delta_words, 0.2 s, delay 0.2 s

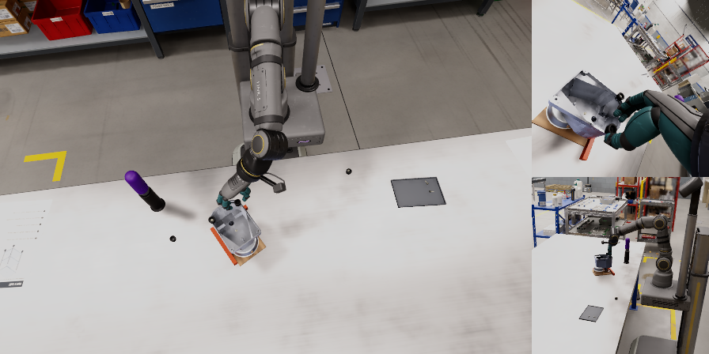R -107 718 298, 0 100 0, -92 0 -40, 30, tips 12 18 105, 20 61 105, 6 60 105. Base. Camera 870, -4 89 46, 100 4 0

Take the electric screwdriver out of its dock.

R left 1 up 20 away 3 tipaway 0 open 1t500500500i500500500m500500500 B500500500
